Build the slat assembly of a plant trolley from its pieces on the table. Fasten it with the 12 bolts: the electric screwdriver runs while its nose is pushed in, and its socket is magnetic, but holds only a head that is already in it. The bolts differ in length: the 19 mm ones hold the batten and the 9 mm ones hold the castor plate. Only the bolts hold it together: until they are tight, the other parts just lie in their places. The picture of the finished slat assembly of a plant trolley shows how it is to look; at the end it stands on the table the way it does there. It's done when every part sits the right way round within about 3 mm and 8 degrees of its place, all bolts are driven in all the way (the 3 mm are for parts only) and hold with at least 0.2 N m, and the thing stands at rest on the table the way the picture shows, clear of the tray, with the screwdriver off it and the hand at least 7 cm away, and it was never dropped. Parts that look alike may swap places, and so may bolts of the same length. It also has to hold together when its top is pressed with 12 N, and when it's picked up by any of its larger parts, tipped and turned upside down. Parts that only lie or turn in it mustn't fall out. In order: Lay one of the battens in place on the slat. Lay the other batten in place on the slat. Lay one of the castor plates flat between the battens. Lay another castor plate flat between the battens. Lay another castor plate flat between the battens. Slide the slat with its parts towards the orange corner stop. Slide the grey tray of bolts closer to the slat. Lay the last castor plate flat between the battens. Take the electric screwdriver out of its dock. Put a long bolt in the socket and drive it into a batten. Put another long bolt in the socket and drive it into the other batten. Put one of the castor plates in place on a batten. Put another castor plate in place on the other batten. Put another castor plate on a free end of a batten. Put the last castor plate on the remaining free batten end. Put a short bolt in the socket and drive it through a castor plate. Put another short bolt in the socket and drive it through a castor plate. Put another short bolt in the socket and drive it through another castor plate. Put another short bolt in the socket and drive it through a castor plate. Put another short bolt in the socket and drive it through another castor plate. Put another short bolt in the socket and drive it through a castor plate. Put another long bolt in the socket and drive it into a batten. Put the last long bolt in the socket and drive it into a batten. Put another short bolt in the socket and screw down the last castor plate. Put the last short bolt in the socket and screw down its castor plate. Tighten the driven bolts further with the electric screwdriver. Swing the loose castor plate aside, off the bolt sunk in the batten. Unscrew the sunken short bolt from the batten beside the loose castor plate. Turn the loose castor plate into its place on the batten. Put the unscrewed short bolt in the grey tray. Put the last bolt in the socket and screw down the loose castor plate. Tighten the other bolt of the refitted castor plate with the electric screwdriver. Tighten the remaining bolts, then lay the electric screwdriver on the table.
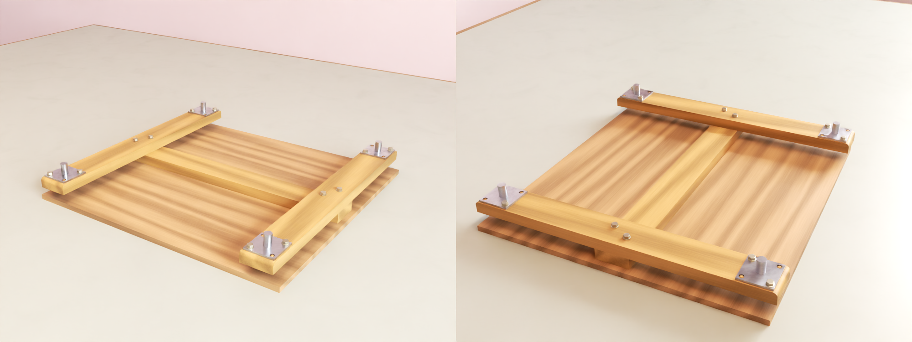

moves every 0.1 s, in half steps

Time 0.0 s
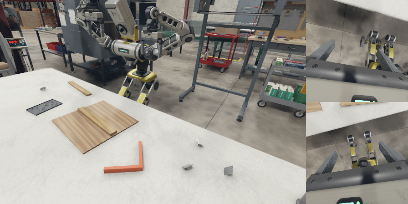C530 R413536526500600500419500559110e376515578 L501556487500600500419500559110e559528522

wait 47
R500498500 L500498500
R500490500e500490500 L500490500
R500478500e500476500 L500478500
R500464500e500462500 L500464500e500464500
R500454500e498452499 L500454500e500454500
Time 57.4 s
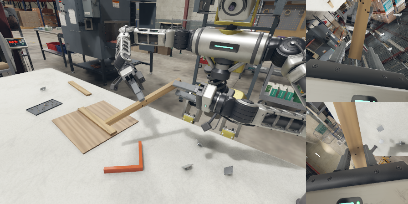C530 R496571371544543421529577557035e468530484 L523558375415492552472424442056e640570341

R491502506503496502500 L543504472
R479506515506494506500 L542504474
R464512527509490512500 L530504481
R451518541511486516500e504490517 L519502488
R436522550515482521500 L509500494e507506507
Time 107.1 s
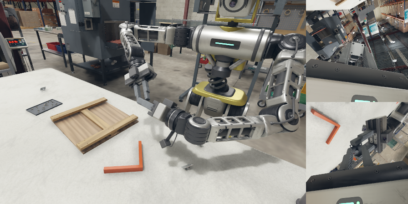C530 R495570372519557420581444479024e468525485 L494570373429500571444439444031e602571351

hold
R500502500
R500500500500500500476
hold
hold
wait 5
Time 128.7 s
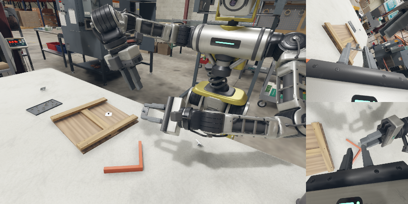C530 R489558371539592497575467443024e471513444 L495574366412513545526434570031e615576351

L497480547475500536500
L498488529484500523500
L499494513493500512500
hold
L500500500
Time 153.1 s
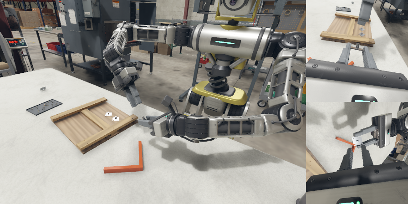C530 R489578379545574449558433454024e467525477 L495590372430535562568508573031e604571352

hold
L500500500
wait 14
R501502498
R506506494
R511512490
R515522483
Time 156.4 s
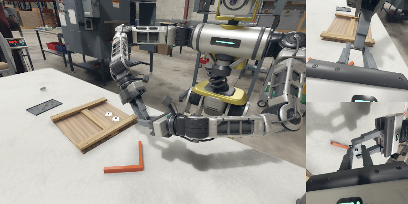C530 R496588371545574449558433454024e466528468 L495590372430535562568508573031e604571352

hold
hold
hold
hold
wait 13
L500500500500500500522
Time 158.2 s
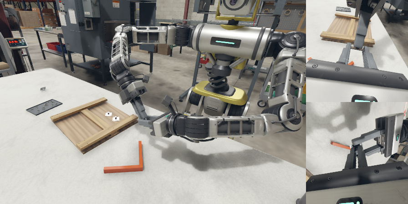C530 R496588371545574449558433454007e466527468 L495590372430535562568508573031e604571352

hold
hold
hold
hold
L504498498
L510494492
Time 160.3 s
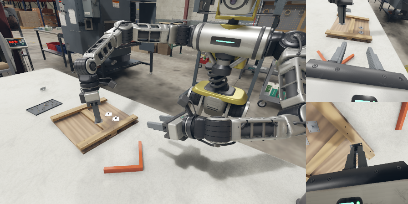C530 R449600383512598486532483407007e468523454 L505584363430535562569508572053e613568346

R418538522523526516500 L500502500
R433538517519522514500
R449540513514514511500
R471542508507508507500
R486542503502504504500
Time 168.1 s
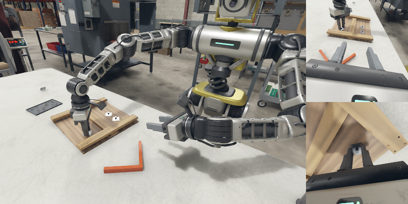C530 R433620387500600500516500401023e473535440 L505584361430536562568507573053e612568345

R502480501 L479478435499498490500
R503466499 L477472423500496488500
R506454501500506500500 L477470415500496486500e441430492
R513442506500514500500 L480470415499494483500
R524434510500526500500 L495472424498492480500
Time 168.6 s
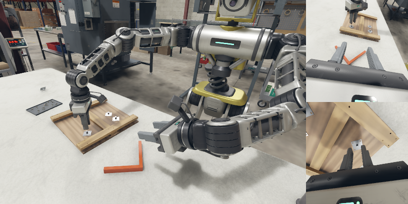C530 R434610388500600500512500401023e470528444 L498576340433545560566499575053e598553343

R535432515500540500500 L520478433500490474500
R543430517500552500500 L546480441499486467500
R549430523501558498500 L567478452496482460500
R552430523501562498500 L582478459496480457500
R554432524501564498500 L591476462496478457500e571466464
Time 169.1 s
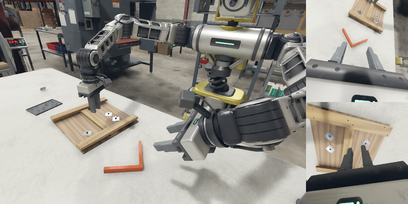C530 R446592393500600500466500406023e468515458 L511570325443565550552482583053e603542337

R555434525501566498500 L593478463495476459500
R557436526501566498500 L595478465495476459500
R557440526501566498500 L594480469494476461500
R557442526501566498500 L594482478492476464500
R558444529501568498500 L595486491492476467500e571474488
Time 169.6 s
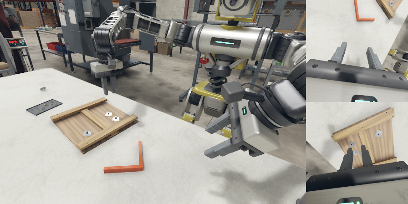C530 R461575399500600500419500442023e469507470 L536565316461585534524474593053e620534330

R558444529501568498500 L598490502493476470500
R554448526501564498500 L600494510492476471500
R547454522501556498500e508478521 L599496514491478473500
R539466517501546498500 L598496516490478475500
R526476511502532501500 L598494516490476475500
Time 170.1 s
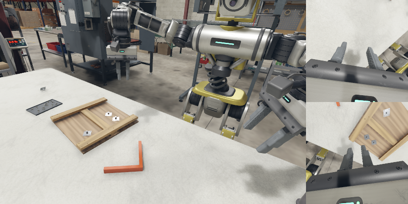C530 R473563405500600500401500488023e471503478 L560563318476595521499479598053e641529330

R515488507502518501500 L599494514488476474500
R508496503 L599494514487476475500
L595494514488476478500
L586492513488480481500
L569492510491484485500
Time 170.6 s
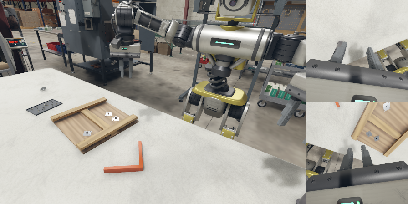C530 R476561407500600500400500500023e471502478 L588561322495600504472495596053e659526334

L545496507495488490500
L526498504497494493500
hold
L503498499
L499500497500500500500
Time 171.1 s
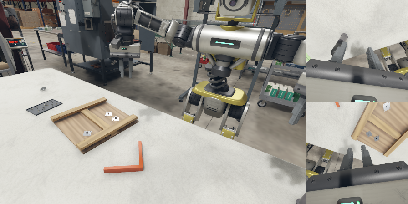C530 R476561407500600500400500500023e471502478 L595560323500600500466500594053e663526336

hold
hold
hold
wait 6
B499500502
R500498496 L506500501 B498500507
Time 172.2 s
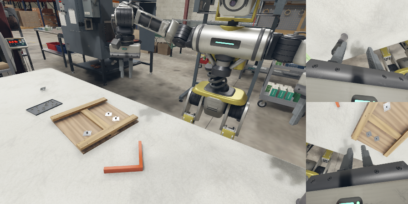C530 R476561406500600500400500500023e471502478 L595560323500600500466500594053e663526336

R506498487500498500500 L513500501500496500500 B496500514
R508500479500496500500 L523500500500494500500 B494500522
R511500474500494500500 L528500501500494500500 B491500530
R512500472500492500500 L530500505500494500500 B489500537
R513500475498492499500 L529500506500494500500 B487499543
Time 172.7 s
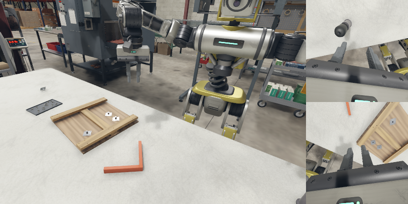C530 R486561392500600501401500484023e471500464 L617560328500600500452500588053e680526349

R512500477498494499500 L527500505500494500500 B486499549
R514500478500494500500 L525500506500494500500 B484499555
R515498479500494500500 L525500506500494500500 B483499561
R517500480500494500500 L525500506500494500500 B481499566
R515500483500496500500 L521498508500494500500 B479499570
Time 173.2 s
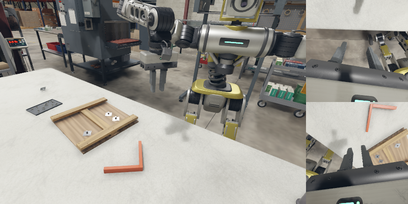C530 R510561373500600501409500458023e477499440 L653560347500600500430500571053e707525382

R514500485500496500500 L520500510 B478499574
R514498490497496501500 L518500509500496500500 B478498578
R512500488498496499500 L514500508500496500500 B477498581
R510500492500496500500 L509498508500496500500 B476498583
R510500495 L509498508 B475498585
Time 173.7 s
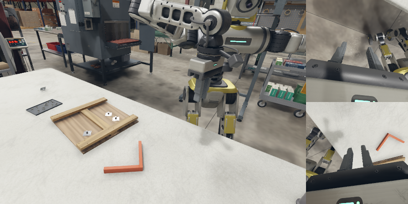C530 R544560360500600500428500431023e492498414 L688560382500600500410500544053e728525433

R509500496 L507500507500498500500 B475498586
R506500499500498500500 L504500505 B475498586
R503500499 B475498586
R500500500 B476498585
R497500501 L498500499 B476498583
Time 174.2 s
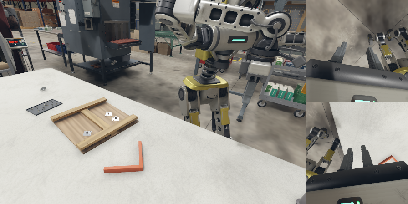C530 R580560361499600500454500411023e515498395 L709560428500600500401500514053e731525489

R493500500498502499500 L498500496 B477498581
R490500501 L495500492500502500500 B477499578
R490500501500502500500 L496500491 B478499574
R488500500500504500500 L496500488500502500500 B480499570
R485500498500504500500 L495500485502504501500 B481498566
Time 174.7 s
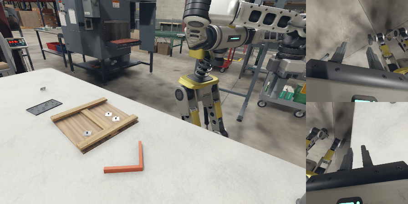C530 R605560370500600500476500403023e535498385 L715560465500600499401500489053e719525535

R482502496500504500500 L494500482 B483499561
R479502496500504500500e481498505 L495500481501504498500e507494481 B484499555
R479500496500504500500 L497500479501506498500 B486500549
R477500495500506500500 L497500475500506500500 B487500542
R475500494500506500500 L497500475500506500500 B490500536
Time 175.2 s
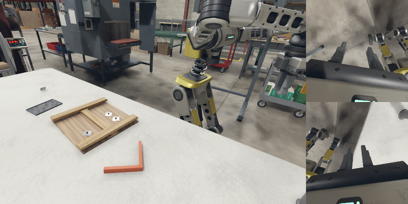C530 R619561379500600500491500400023e547499383 L712560490500600500403500475053e706525559

R474500493500506500500 L498500473500506500500 B492499529
R473500490500506500500 L499500471500506500500 B494499522
R473500490500506500500 L499500471500506500500 B495500514
R472500492500506500500 L498500473500506500500 B498500507
R471500494500508500500 L499500471500508500500 B496500499
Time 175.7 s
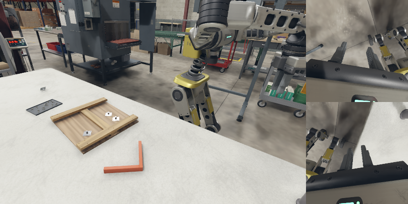C530 R617560381500600499492499400023e546501382 L710560493500600500404500473053e702525563

R469502493502508501500 L498500466500508500500 B489500489
R463500491502508501500 L494498464500508500500 B479501478
R458498493500510500500 L493498463498508499500 B468501468
R457498494498510499500 L491498461498510499500 B459502458
R458500495500508500500 L488498462500510500500 B451502450
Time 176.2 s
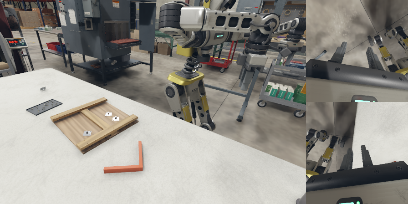C530 R583561388500600500473500404023e517505397 L695560480499600500400499493053e700525551

R460500496500508500500 L487498464500508500500 B444503443
R463500498500508500500 L487500468498506499500 B438503438
R468498502500506500500 L487500475498506499500 B434504433
R477498502500504500500 L488500481500506500500 B431504430
R485498502500504500500 L493500484500504500500e498492485 B430505429
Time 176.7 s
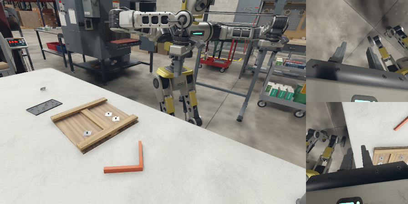C530 R525561419500600500446501416023e465511445 L659560474499600501403499523053e686526539

R491500504 L496500491 B431505429
B434505431
R506502499 L502502504 B437504435
R512498496499498502500 L509500508 B442503441
R519498493499496502500 L515500514500496500500 B448502447
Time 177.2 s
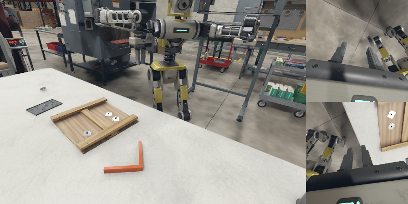C530 R485560462500600500428500431023e432510503 L629560483500600500411500545053e669525540

R523500489500494500500 L518500516500494500500 B456502455
R527502486502494501500 L523502516500494500500 B465501463
R531500484502494501500 L528502520500494500500 B474501473
R535500482500492500500 L530502523500492500500 B484500484
R539500479500490500500 L532502524500490500500 B494500493
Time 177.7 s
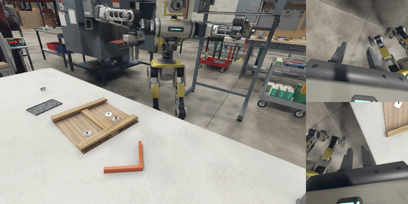C530 R478560479500600500424500435023e426506528 L623560494500600500413500549053e665525549

R532500482500492500500e525480478 L527502521502492501500 B505500492
L512502507e506500513 B515500483
R492500502500502500500 L492500490500502500500 B525499471
R473502514500506500500 L476498478500506500500 B533499459
R464504520501510498500 L469502474501510498500 B541498449
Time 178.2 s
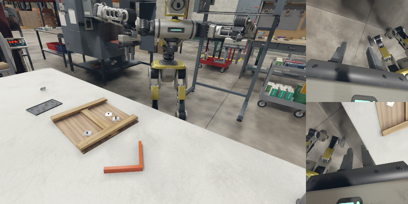C530 R469560474500600500418500442023e424504527 L615560475500600500418500557053e663525531

R467502522501510498500 L469500474501510498500 B548497440
R472502523500508500500 L470500477500508500500 B555496433
R476502520500508500500 L472500480500508500500 B560496427
R484500518500506500500 L478502486500508500500 B563496423
R488500516502506501500 L482500491 B564496421
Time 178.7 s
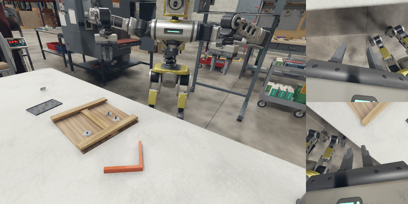C530 R439561472500600500404500472023e411509538 L576560425500600501442500581053e640525467

R493500512 L487500494500502500500 B565495420
R496500507 L492500497500502500500 B564495421
L497500501 B561495424
R500500496 L505498503 B557496430
R505498489500496500500 L514498504499496502500 B552497436
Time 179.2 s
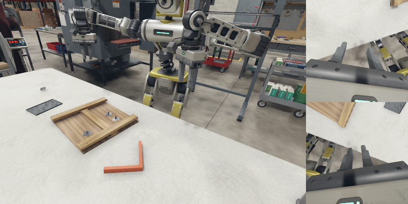C530 R411561473500600500400500501023e403510544 L530560389500600501467499594053e601525410

R507500481500494500500 L522500502499494502500 B545498444
R508500476500494500500 L527500502500494500500 B537498454
R508498472500492500500 L533498504498492499500 B529499465
R509498466500490500500 L536498503500490500500 B520500476
R513500461499490502500 L542500500500490500500 B510500487
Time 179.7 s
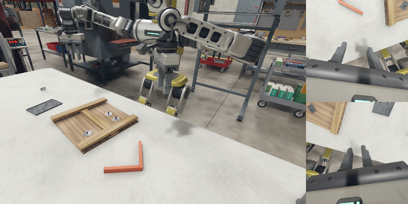C530 R400561469500600501400500507023e398506541 L512560376500600500473500596053e581525386

R514500459499490502500 L545500500500490500500
R512498465500492500500 L538498503500492500500
R509498475500494500500 L528500501500494500500
R504500486 L514502500500496500500
L504500500
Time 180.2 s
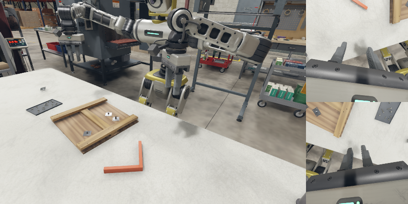C530 R402560461500600501400500502023e397502533 L520560376500600500467500595053e588525388

R498500499
hold
R501500498 L501500498
hold
hold
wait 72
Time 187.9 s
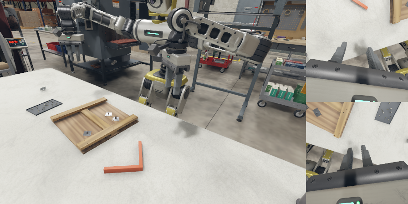C530 R402560461500600500400500502023e397502533 L520560376500600500468500595053e588525388

L496502502500498500500
L486504508500492500500
L471510513500480500500
L453520518500468500500
L438528525500456500505
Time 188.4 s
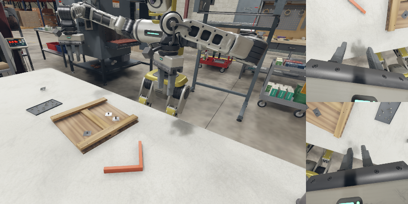C530 R402560461500600500400500502023e397502533 L512563379500600500451500587053e583526386

L423532533500448500500
L416534537500442500497
L413534538500440500500
L412534535500440500500
L413534534499440502500e418510496
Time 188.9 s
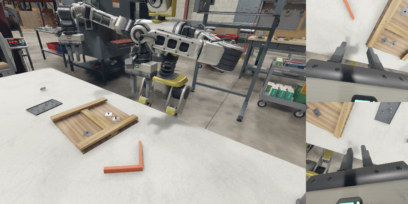C530 R402560461500600500400500502023e397502533 L490573389501600501414501550055e562531382

L418536534499442502500
L421540536499442502500
L424546535502442501500
L421546533501444503505
L421548533499446502500
